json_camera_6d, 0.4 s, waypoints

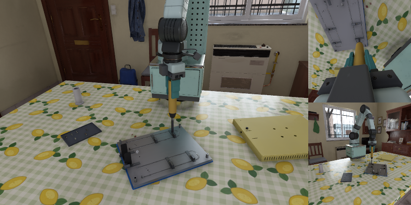R 69 -36 752, 4 88 46, -37 -42 83, 31. Camera 1282, -4 -88 -46
{"arm": {"position": [0.069, -0.036, 0.752], "rotation": [-0.926, 0.207, -0.315, -0.374, -0.417, 0.828], "gripper": 0.031}}

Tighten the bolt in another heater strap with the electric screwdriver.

{"arm": {"position": [0.069, -0.033, 0.756], "rotation": [-0.931, 0.205, -0.303, -0.363, -0.418, 0.833], "gripper": 0.000}}
